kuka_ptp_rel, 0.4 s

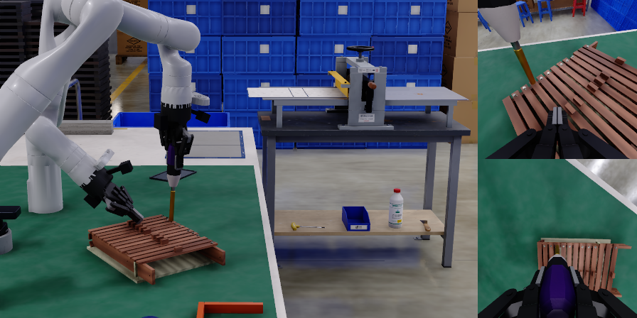R joints 22 42 -38 70 20 74 -22, 458 55 224, -5 7 -100, 57 -81 -9, 34. L joints 60 42 -21 130 -85 -58 22, 356 16 86, 72 0 -70, -9 -99 -9, 0. Camera 585 -1731 669, 2 97 -24, 100 -2 0

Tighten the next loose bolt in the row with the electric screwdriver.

R: GRIP(23.8)
L: GRIP(0.2)
